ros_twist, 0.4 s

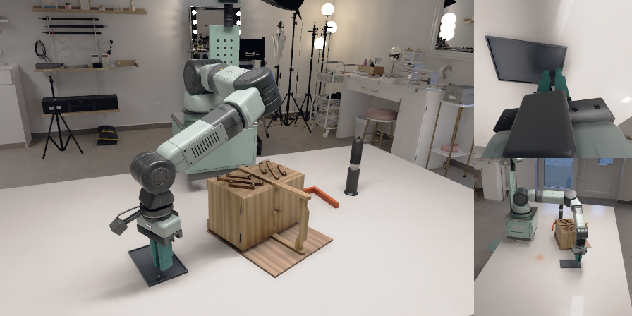R 473 -275 39, -2 4 -100, 87 49 1, 12. Camera 1160 -374 549, -87 35 -35, 37 93 2

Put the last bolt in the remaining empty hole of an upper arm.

twist: {linear: {x: 0.002, y: -0.002, z: -0.011}, angular: {x: 0.00, y: 0.00, z: 0.00}}
gripper: {position: 0.012}
